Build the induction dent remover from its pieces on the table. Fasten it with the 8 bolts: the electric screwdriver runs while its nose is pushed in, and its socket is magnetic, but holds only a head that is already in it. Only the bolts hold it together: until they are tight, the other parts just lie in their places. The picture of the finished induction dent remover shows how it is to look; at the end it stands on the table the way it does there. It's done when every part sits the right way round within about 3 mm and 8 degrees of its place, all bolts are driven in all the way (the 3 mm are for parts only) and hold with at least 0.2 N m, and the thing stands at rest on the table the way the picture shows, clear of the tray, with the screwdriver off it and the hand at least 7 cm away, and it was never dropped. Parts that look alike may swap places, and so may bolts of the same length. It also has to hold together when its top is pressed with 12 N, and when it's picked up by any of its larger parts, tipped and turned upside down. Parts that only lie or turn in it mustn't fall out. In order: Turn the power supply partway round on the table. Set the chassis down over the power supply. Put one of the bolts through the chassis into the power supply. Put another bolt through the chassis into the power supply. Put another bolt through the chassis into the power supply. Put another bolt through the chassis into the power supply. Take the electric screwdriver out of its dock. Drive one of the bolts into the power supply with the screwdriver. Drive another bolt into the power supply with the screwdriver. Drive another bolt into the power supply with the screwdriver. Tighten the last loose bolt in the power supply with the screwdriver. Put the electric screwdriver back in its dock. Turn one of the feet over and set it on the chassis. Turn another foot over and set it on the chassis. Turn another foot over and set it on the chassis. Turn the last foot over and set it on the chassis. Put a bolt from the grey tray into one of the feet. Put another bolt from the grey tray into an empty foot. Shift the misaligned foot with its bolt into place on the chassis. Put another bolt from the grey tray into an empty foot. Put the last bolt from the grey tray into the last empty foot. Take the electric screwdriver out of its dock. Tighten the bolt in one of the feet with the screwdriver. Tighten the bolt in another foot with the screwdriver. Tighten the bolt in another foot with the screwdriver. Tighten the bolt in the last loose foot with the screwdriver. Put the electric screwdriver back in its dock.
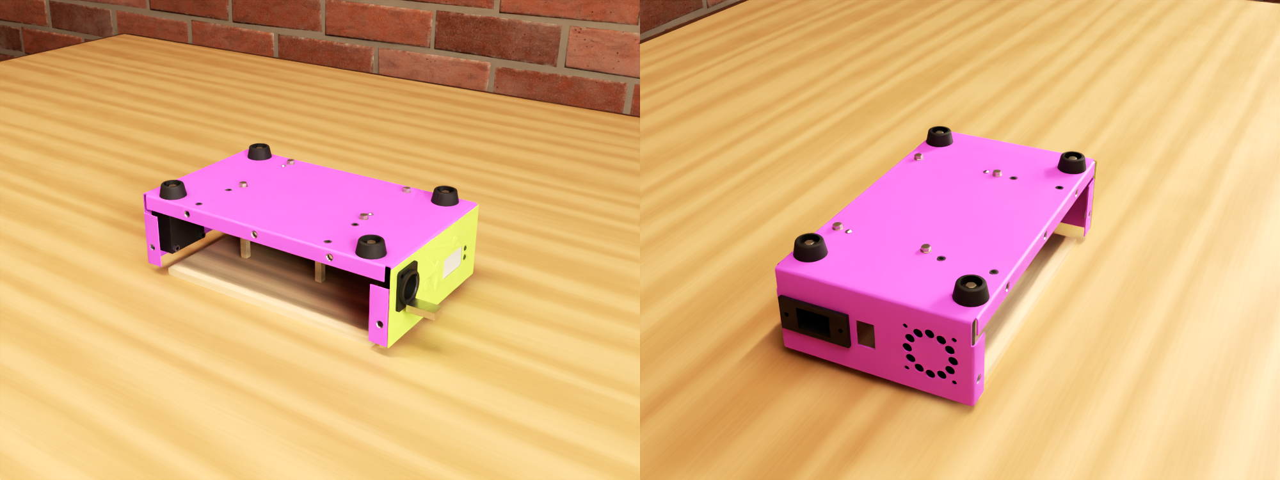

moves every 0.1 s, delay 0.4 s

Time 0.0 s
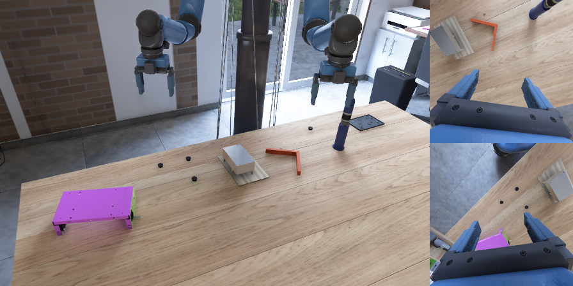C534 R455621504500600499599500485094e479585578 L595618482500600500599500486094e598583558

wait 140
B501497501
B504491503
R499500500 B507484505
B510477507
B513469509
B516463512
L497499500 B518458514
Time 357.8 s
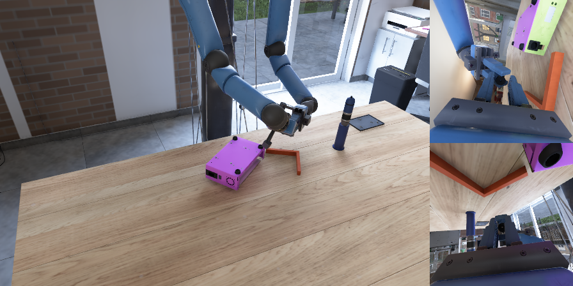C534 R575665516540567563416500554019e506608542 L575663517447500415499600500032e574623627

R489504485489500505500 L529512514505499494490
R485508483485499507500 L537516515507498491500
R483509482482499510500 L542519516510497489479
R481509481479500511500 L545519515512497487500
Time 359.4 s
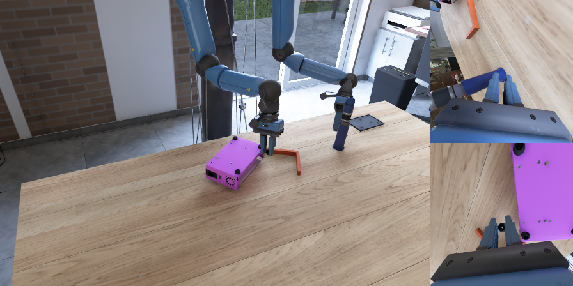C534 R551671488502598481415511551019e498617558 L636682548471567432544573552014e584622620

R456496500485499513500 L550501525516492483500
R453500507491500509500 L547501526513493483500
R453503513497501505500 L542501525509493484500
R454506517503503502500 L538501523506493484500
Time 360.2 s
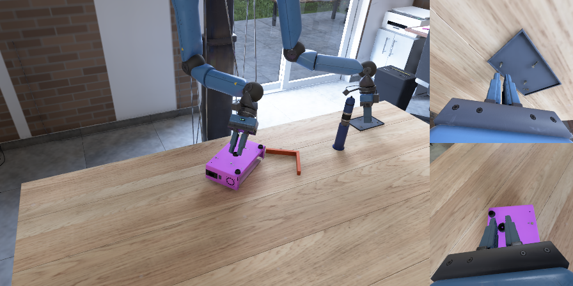C534 R520667482471569433409503542019e481622578 L678685571519595474549514586010e594621616

R498505501501500500500 L504504501
R500502500
hold
hold
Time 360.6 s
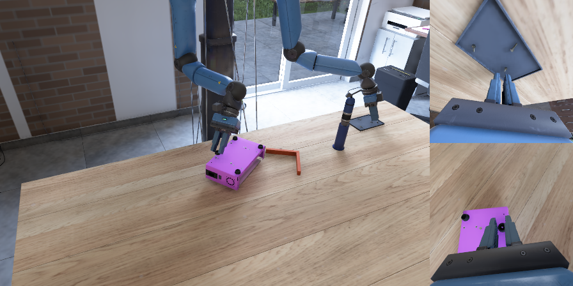C534 R506670488470574439411501545019e474623586 L689687578537591481544501590010e595621616

hold
R500500500
hold
hold
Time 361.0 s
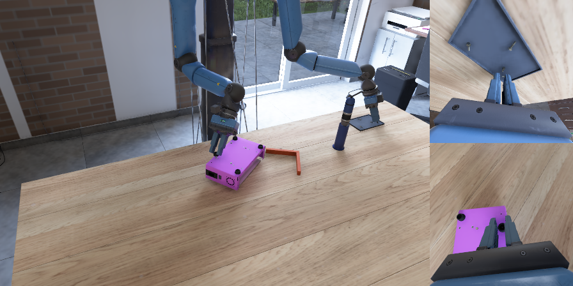C534 R505672488470574440411501545019e474623586 L690688578538591481543501590010e595621616

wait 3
R500500499
R497501494
R493501489
R490501486
R490501485
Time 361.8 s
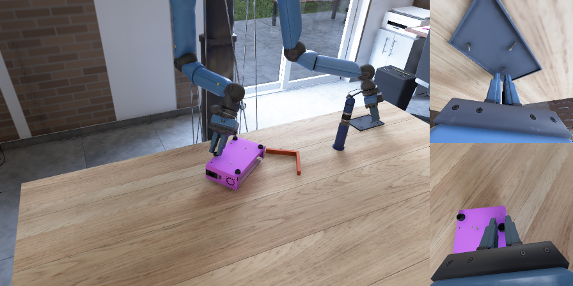C534 R505672488470574440411501545019e474623586 L690688578538591481543501590010e595621616

R493502489
R497503494
R499504498
R500503500
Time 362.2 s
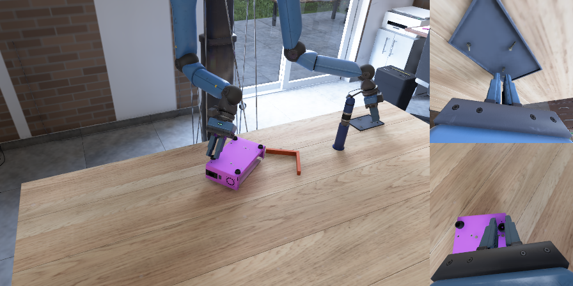C534 R502673483470574440411501545019e475623584 L690688578538591481543501590010e595621616

hold
R500500500500500500514
R500500500500500500511
hold
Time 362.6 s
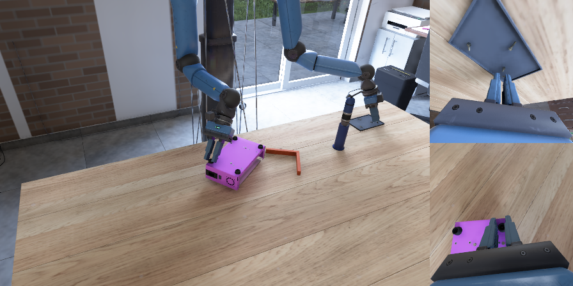C534 R501674481470574440411501545019e476623583 L690688578538591481543501590010e595621616

hold
R500500500
hold
hold
hold
